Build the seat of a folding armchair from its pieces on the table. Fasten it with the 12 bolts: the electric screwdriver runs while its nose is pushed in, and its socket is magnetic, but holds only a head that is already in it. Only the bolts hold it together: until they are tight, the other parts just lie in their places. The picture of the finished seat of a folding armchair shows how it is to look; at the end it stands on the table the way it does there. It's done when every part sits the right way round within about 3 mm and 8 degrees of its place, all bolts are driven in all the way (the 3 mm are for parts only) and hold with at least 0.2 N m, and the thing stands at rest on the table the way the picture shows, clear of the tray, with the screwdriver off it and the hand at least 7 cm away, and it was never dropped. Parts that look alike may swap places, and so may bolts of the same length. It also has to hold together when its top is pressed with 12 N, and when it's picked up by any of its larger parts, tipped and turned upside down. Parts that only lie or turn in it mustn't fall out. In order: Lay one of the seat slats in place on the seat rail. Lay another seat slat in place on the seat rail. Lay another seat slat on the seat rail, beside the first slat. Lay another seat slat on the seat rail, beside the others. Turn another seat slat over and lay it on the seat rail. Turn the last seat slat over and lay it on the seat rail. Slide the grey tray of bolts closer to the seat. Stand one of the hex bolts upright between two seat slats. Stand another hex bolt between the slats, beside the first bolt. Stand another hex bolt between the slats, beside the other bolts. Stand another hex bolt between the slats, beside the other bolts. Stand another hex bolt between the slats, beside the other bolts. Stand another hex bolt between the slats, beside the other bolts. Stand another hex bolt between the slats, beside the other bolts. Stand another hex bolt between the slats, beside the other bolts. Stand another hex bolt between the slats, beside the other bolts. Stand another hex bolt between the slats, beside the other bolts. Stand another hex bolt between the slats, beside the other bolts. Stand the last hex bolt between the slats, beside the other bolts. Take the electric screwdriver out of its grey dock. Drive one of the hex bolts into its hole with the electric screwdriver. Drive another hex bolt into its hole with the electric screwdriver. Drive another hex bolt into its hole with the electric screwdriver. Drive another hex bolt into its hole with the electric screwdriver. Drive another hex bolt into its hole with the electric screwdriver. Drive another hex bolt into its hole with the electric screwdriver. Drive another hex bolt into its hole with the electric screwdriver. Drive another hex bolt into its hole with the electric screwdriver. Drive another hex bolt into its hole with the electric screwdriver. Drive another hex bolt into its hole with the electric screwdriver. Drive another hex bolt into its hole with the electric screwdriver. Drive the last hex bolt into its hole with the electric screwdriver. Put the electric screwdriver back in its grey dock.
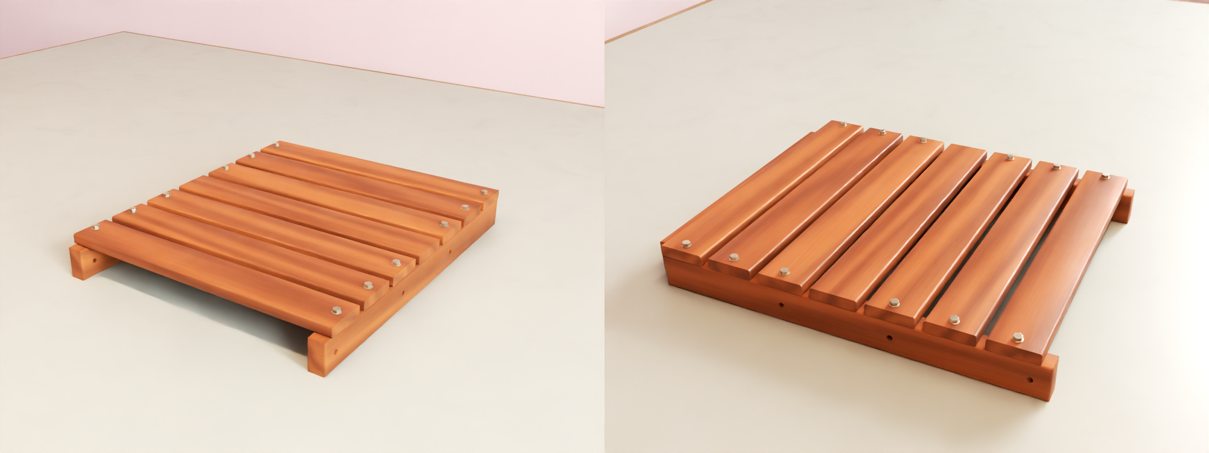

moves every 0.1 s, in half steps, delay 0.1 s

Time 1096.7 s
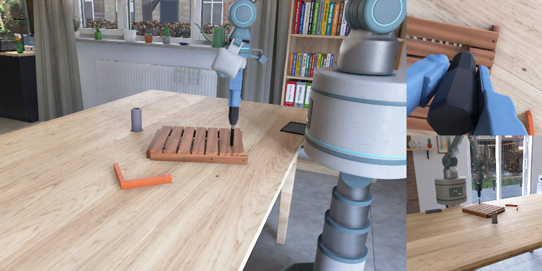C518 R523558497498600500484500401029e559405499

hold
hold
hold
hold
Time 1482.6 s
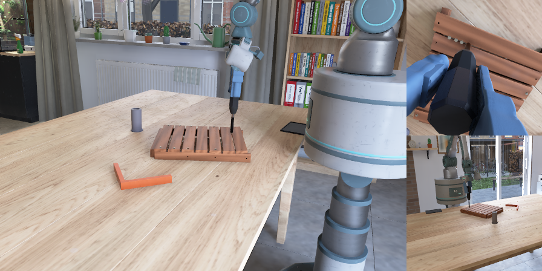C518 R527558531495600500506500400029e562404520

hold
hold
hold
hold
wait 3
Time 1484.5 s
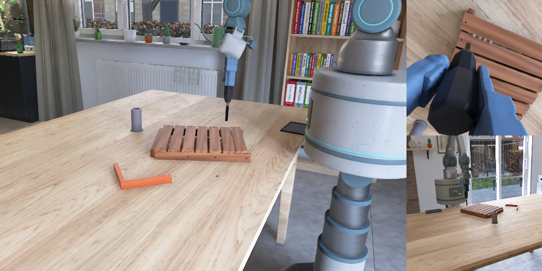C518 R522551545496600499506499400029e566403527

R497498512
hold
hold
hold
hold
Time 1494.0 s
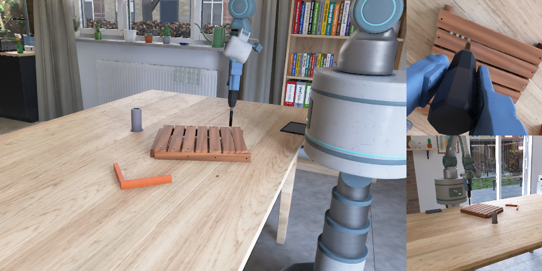C518 R525552531495600500506500400029e567401519

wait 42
R504498501
R510506503500494500500
R514516502500490500500
R510518501
R504514499
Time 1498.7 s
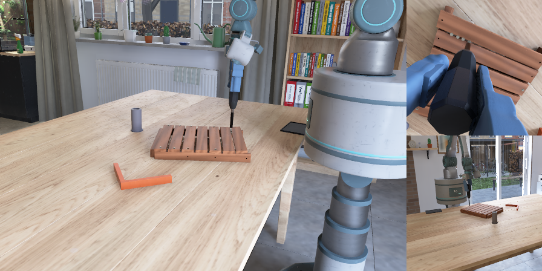C518 R527555531495600499511500401029e564403520

R502508499
R502504501
hold
hold
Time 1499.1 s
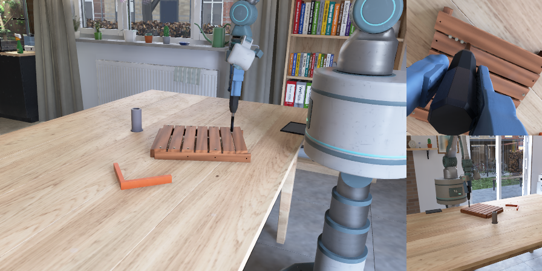C518 R527557531495600499511500401029e563404521

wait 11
R502498499
hold
R502498499
R502498499
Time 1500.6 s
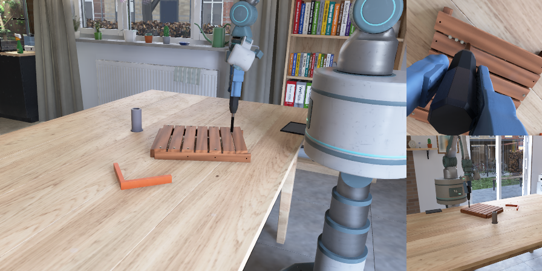C518 R527557531495600499511500401029e563404521

hold
R502498501
hold
hold
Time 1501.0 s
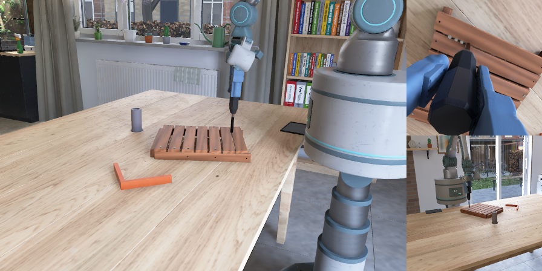C518 R527558531495600499511500401029e562405521

hold
hold
hold
hold
hold
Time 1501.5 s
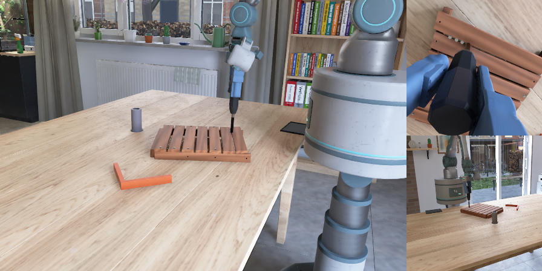C518 R527558531495600499511500401029e562405521

hold
hold
hold
hold
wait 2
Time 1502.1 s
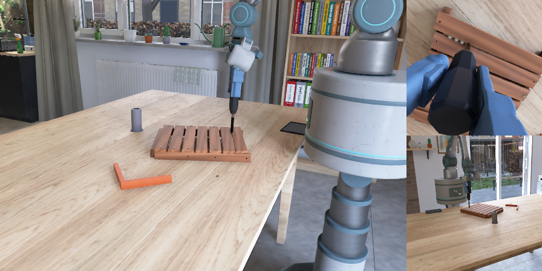C518 R527558531495600499511500401029e562405521

R502498501
hold
hold
R502496499
hold
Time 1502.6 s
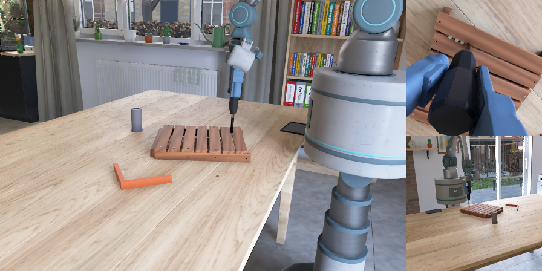C518 R527558531495600499511500401029e562405521

hold
hold
hold
hold
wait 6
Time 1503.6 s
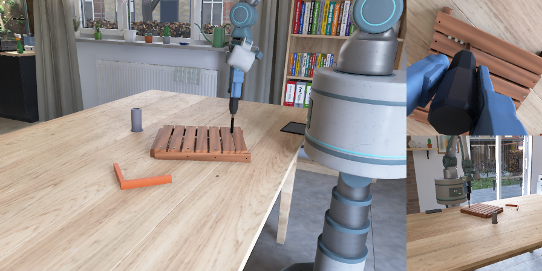C518 R527558531495600499511500401029e562405521

R502494501
R502488501
R500484500
R500480500
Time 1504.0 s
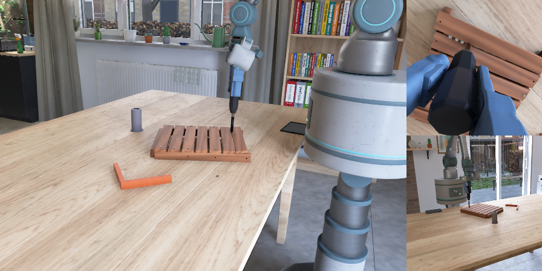C518 R527557531495600499511500401029e563404521

R500476500
R499474504
R497474510
R492478529
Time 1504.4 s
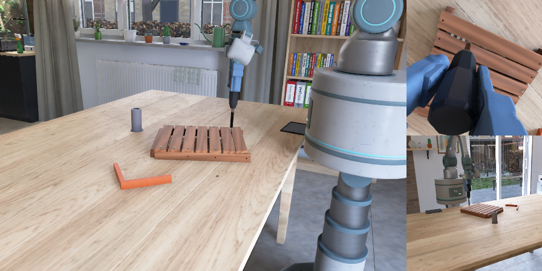C518 R527552532495600499511500401029e567401520

R485482548
R482492559
R480500559
R486504542
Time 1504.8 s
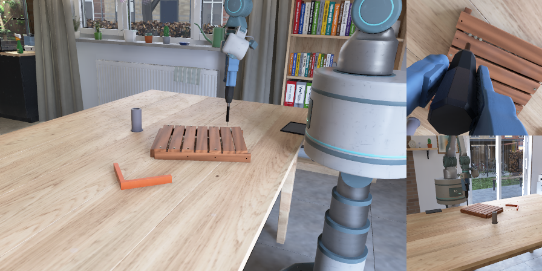C518 R522551544495600499511499401029e567403526

R494502523
hold
R500496500
hold
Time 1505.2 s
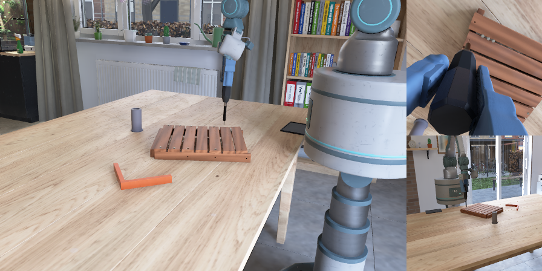C518 R521552547495600499511500401029e566404527

hold
hold
hold
hold
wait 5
